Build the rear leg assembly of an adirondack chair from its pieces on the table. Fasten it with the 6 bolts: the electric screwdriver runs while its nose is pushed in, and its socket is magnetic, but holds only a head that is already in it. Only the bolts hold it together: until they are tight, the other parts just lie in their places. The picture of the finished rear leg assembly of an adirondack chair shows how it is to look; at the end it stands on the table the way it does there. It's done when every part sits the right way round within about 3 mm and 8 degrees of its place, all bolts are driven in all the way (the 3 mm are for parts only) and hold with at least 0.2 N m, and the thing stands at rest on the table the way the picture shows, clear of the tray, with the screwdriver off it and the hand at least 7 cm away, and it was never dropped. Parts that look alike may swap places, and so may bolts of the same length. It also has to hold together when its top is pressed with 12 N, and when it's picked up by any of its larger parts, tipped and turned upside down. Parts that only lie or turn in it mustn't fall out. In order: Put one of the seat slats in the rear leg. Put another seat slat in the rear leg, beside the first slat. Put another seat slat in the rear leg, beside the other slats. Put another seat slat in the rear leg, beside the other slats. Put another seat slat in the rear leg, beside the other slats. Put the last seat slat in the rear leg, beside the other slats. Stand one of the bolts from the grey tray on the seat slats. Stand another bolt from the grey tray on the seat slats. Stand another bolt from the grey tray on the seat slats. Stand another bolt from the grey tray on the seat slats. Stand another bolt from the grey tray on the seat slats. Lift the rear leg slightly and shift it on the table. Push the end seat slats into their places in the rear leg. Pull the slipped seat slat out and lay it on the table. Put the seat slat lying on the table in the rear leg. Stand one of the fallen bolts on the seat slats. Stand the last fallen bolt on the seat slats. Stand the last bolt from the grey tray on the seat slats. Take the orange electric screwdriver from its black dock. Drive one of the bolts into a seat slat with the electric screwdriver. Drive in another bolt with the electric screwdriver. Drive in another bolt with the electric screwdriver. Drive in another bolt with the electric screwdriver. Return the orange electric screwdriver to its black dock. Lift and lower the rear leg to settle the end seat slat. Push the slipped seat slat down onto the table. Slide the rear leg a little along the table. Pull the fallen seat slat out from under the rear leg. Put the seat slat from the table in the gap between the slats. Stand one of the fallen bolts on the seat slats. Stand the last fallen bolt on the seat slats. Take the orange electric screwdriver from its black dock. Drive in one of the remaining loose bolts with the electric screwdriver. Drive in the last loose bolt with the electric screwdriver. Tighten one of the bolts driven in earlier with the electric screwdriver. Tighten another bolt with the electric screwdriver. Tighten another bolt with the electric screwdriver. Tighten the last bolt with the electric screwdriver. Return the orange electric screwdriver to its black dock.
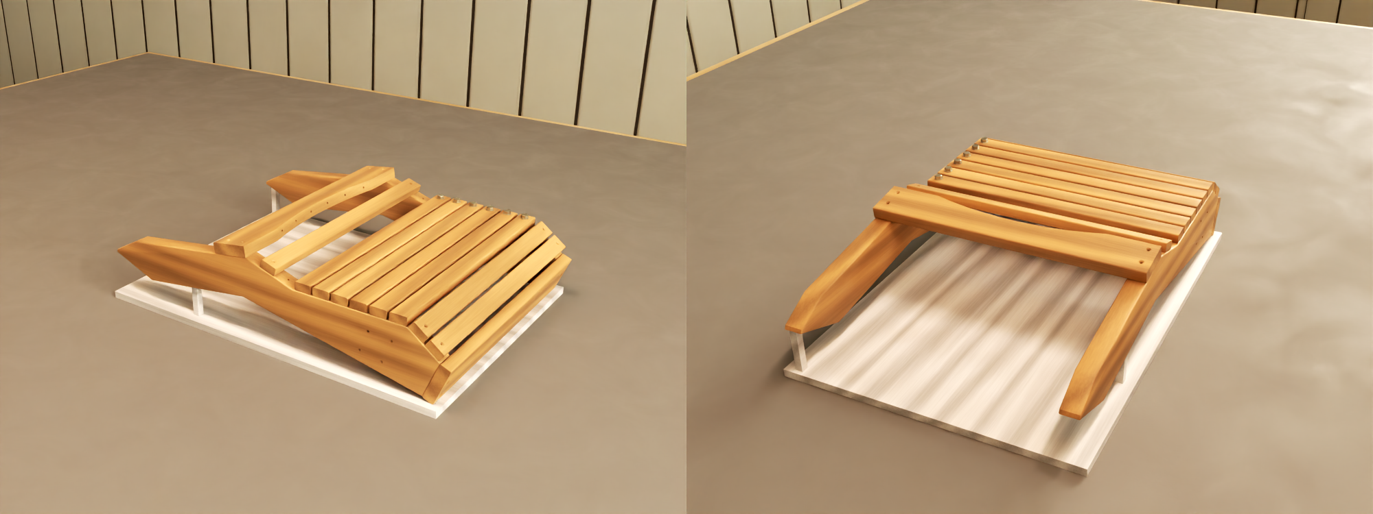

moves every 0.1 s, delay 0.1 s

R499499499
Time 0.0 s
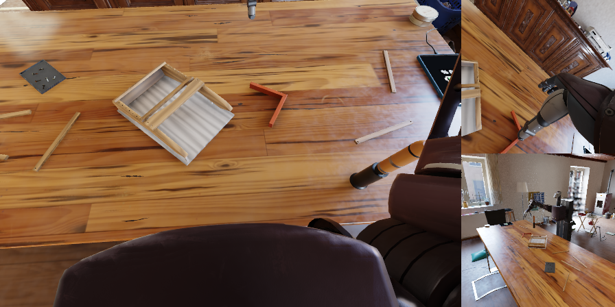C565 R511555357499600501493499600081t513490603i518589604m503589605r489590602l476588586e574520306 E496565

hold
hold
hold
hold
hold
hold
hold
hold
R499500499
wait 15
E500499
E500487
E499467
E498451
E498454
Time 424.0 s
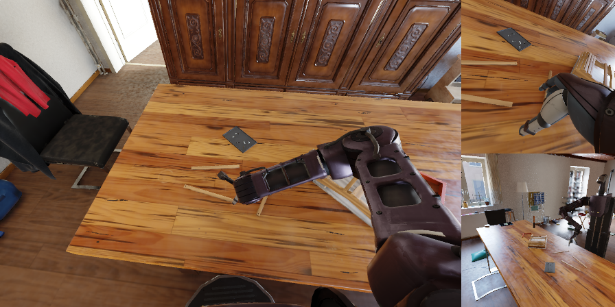C554 R512657323471596499561520576053t513495604i513584605m505537562r492534556l483533550e569577306 E496553

hold
hold
hold
hold
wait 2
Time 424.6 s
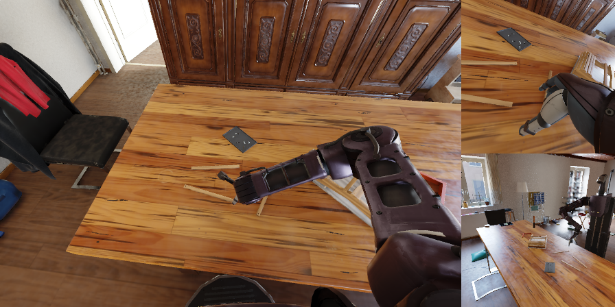C554 R512657323470596499561520576053t513495604i513584605m505537562r492534556l483533550e568577306 E496553

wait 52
Rt500502500i500498500
R498500500t500507497i500490493
R497501500501499500500t500511491i500488488
R490504502502497499500t500512486i500489486
R482508506504495498500t500509488i501492491
R472512511506492496500t500510493i501490497
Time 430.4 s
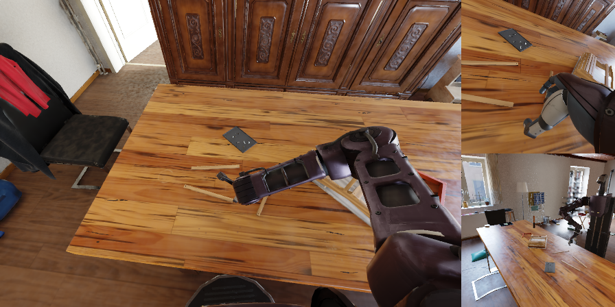C554 R510657324471596499560519578035t513506597i513570595m505537562r492534556l483533550e567577306 E496553

R465514514508490496500t501511498i501489500e463512505
R462517515508488496500i500499500
R460518516509488496500t501509498i501493497m500500499r500500498l500500499
R460520515509488496500t502516494i503485492m500500497l500500498e463524493
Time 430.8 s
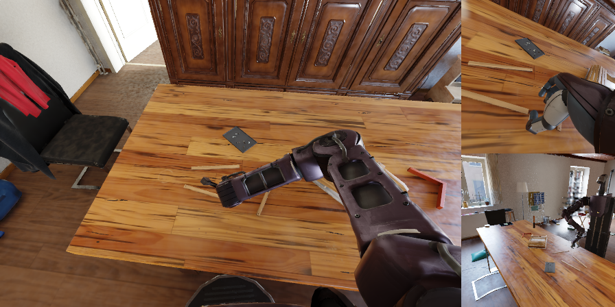C554 R499663329475597505551509586018t514518591i514560592m505537562r492534556l483533550e554582308 E496553

R461520514510488497500t503523489i505477486r500500497
R466521512509489498500t503521491i504481490m500500497l500500498e471526486
R473521510507491498500t499491504i498509506m500500503r500500502l500500501
R484522506504495499500i498510507m500499503r500500502
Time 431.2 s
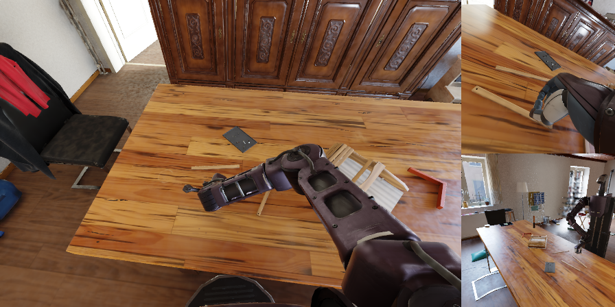C554 R484671335478597512536496593000t516534585i517545583m505537559r492534553l483533548e540591305 E496553

R492523503i498511506l500500502e488520485
R498520501502499500500i499506503m500500501
R500516499t500497501e498516487
R500510499501500500500
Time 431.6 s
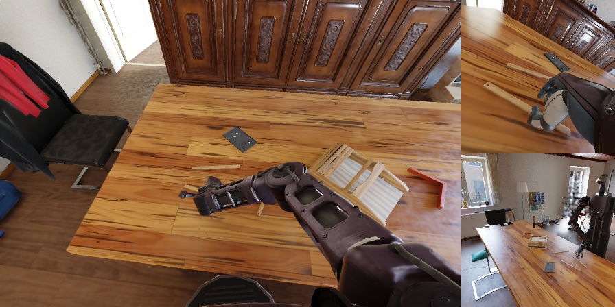C554 R480680337479597515532493595010t514523590i515556591m505536562r492534555l482533550e535598299 E496553

hold
R500501500
hold
hold
hold
